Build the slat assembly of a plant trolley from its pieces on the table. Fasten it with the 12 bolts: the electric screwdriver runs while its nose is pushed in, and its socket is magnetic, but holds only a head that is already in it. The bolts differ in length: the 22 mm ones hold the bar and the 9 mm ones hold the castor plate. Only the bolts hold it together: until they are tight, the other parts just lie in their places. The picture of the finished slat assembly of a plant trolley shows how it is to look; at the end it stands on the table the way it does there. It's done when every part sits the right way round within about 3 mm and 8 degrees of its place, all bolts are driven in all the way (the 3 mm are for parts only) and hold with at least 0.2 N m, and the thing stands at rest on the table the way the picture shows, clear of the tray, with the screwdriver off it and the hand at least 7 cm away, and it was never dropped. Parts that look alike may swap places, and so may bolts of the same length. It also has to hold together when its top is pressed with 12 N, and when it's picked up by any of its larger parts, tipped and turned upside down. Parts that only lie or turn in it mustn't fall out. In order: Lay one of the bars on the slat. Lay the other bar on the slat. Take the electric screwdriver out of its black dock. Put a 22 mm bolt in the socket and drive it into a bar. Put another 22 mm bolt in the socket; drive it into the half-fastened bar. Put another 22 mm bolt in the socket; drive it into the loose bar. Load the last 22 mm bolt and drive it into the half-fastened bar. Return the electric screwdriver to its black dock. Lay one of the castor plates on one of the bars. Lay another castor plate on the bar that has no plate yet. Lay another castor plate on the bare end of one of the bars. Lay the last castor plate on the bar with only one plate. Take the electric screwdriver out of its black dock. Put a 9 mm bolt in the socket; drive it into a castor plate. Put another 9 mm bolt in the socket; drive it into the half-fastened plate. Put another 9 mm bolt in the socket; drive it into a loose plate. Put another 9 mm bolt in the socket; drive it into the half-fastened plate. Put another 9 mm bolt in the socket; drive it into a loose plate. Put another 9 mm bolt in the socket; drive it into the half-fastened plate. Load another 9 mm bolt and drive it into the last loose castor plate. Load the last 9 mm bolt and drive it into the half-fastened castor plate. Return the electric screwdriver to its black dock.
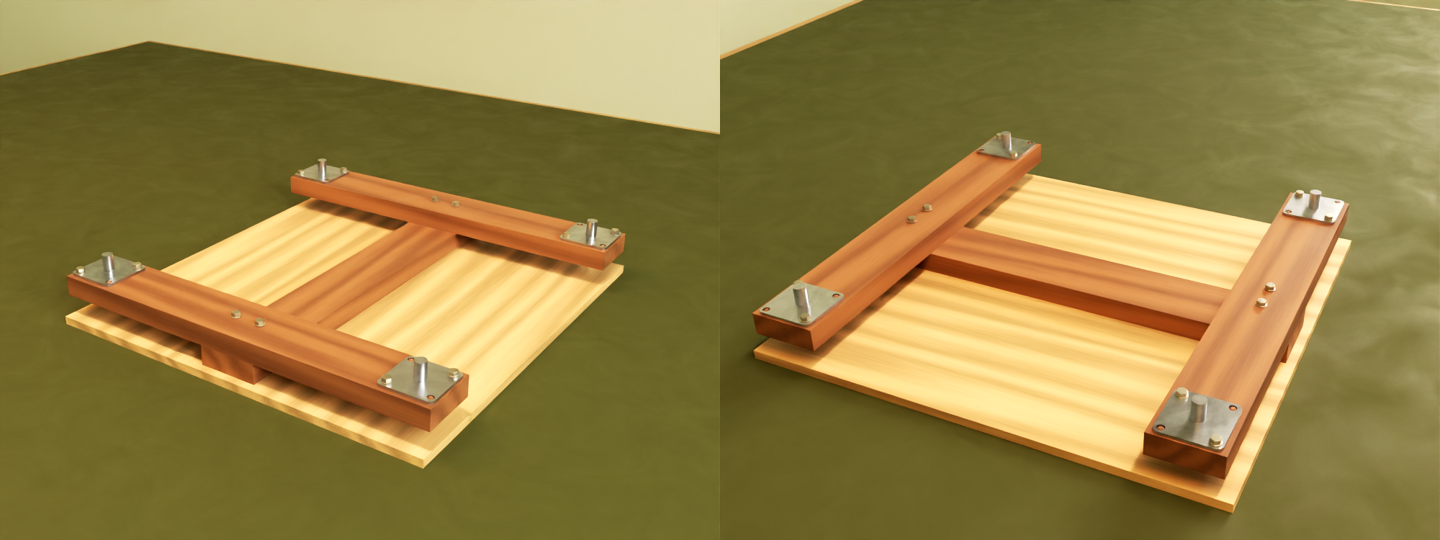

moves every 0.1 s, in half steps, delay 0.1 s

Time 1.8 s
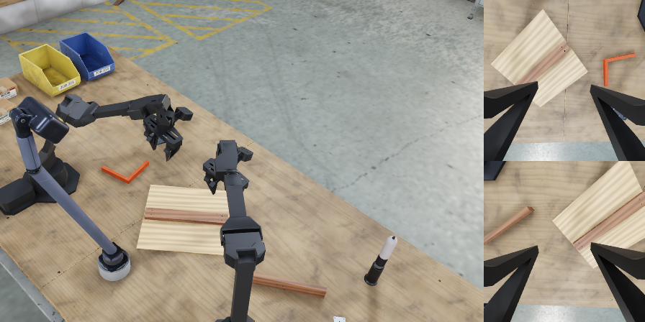C543 R511773492500600498425501566066 L459766528497600500425498567066

R500486500504500501500 L497482500499500496500
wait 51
R506486500506502500470 L500486506500500494496
R514488500506506500500 L504494516499502496500
R531496503506512500500 L509504533500504497500
R557506504506524500500 L514510558499506499500
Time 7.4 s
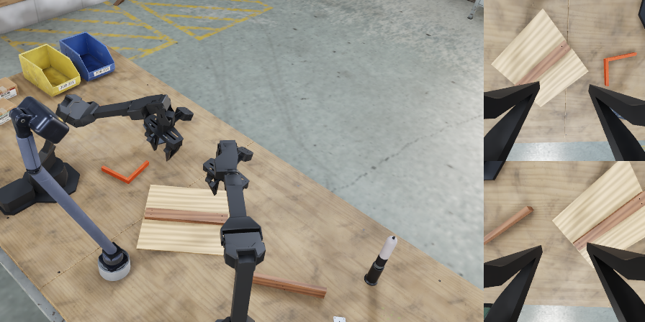C543 R511774492500600498425501566052 L459766528498600500426498567062

R581516503507534502500 L520514584499508499500
R605528499507544502500 L522520607497510497500
R619534494507550502500 L522526623497512497500
R626540487507554502500 L520530636499514496500
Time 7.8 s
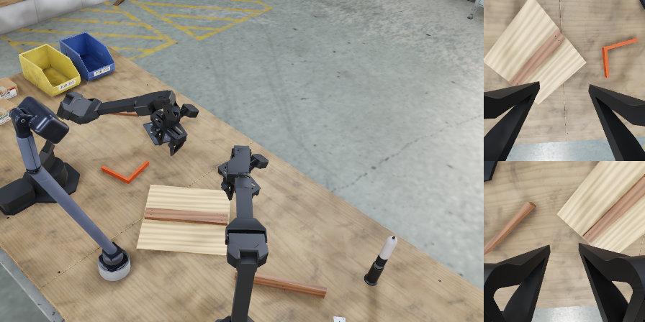C543 R526781493499600498441501581036 L463771543497600500431498573062

R626544481508556500500 L517528645499514496500
R626542476508556500500 L510526646500516497500
R627542467508556500500 L499526646500514497500
R625542457507556499500 L486526641500516497500
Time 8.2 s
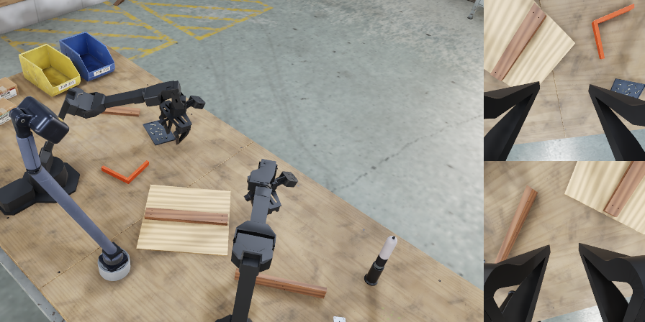C543 R546791489499600499468500595036 L465776565498600499439499579062

R623542446507556499500 L478524638501514496500
R617544437507558499500 L470524639501516496500
R610544433507556499500 L463520638500514494500
R600542428507554499500 L456520636500514494500
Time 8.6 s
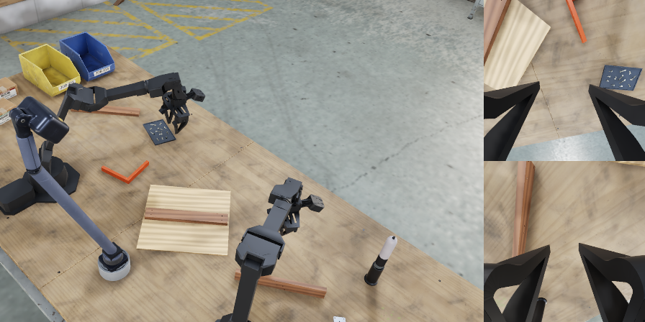C543 R565801480498600500499500600036 L461783587497600499447500585062

R585544432506548497500 L449520635502514493500
R565552440504538499500 L445520631502516493500
R545554457503528500500 L440518628502516493500
R526550475503518500500 L432514629503514494500
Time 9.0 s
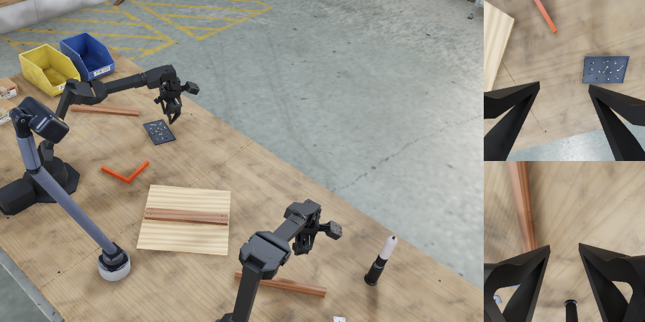C543 R577810470498600501521499598036 L453790609498600498456501590062

R513542488 L427514626503514494500
R506528497 L423520622503514494500
R504516499 L416530614504514496500
L410536609503514497500
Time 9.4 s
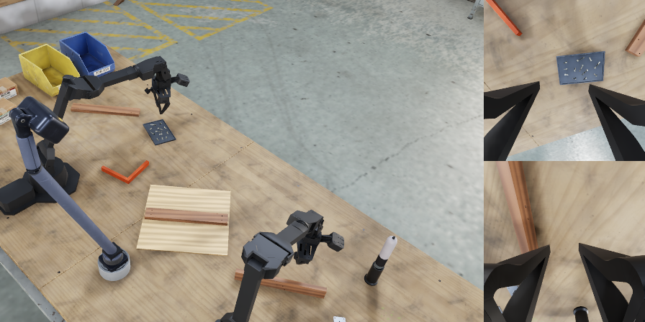C543 R578817468498600501525499597036 L441794628500600499464501593062

R504498501 L402538603503516497500
R507490504503500497500 L395534596503516497500
R507486507504500496500 L389532593503514497500
L388528588504514496500
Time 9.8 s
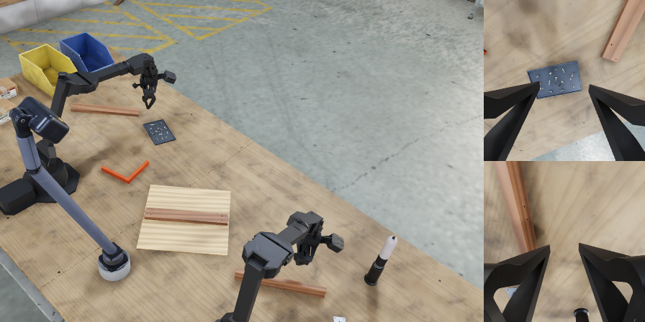C543 R578817468498600501525499597036 L425802644500600499474501597062

L387522584504514496500
L383522577504514496500
L377522568503514497500
L373526561504514499500
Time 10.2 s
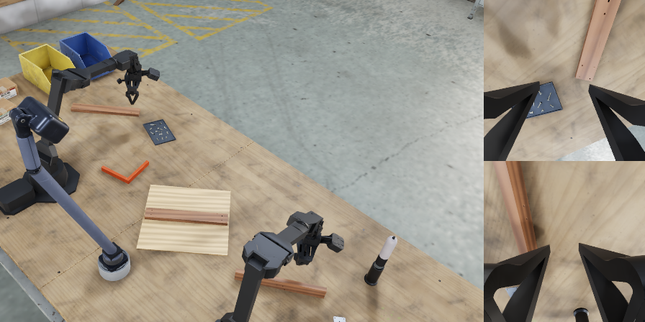C543 R578817468498600501525499597036 L407808656501600499483501599062

L373526556504514499500
L379526547504514499500
L390528539504512499500
L412534529504510499500
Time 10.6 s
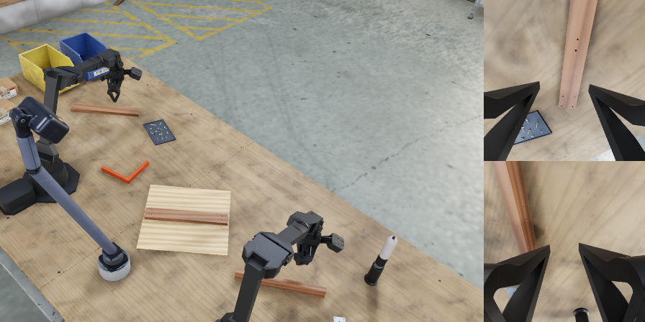C543 R578817468498600501525499597036 L389813663501600500491500600062

L435538521
L462540512
L481536507
L493526504
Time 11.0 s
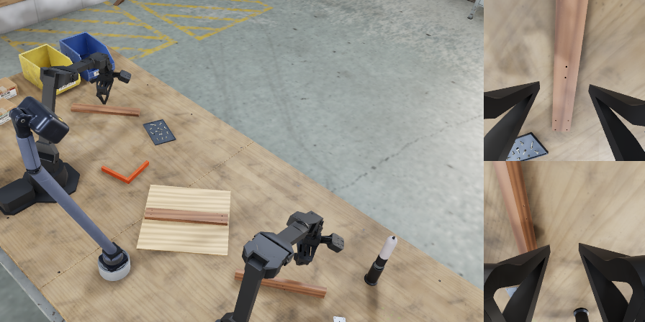C543 R578817468498600501525499597036 L379821666501600501494499600062

L496514504
hold
hold
hold
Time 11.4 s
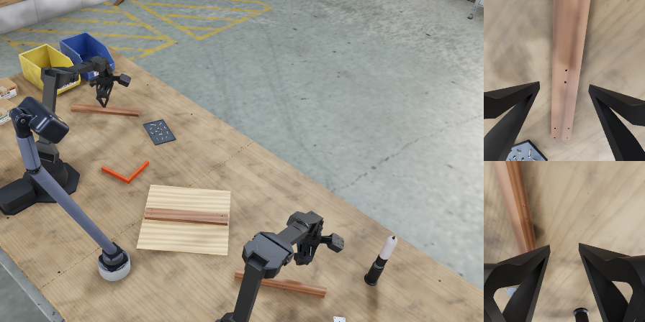C543 R578817468498600501525499597036 L379824666501600501495499600062

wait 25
R506486506 L496492504
R506486497 L496496504
R507486487504498496500 L494502506
R506486472 L491512505
R506486458 L490520507
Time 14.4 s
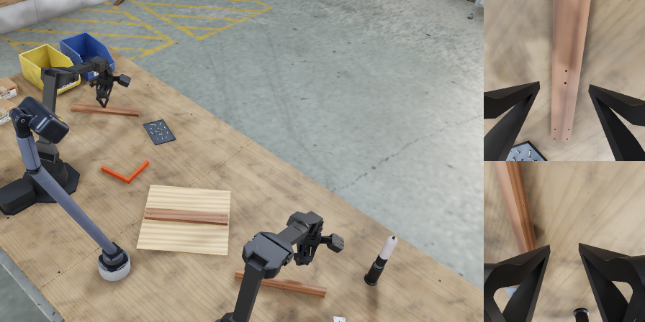C543 R578818467498600501524499597036 L378825666501600501495499600062

R504490443 L487528507501500499500
R501494435503502494500 L489532508501502499500
R498496435 L490528507
R498496443 L491520505
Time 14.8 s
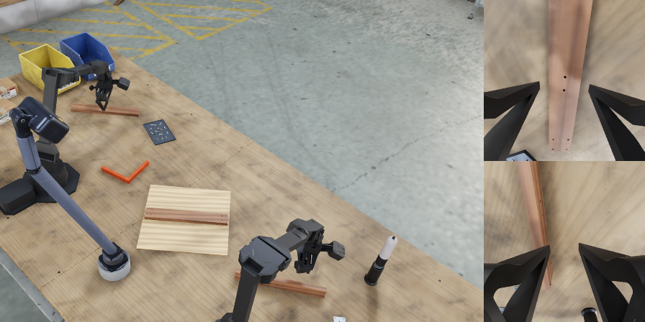C543 R578818458499600501524499597036 L377830667502600500495500600062

R498496458 L494512503
R499494473 L496506504
hold
R503490494
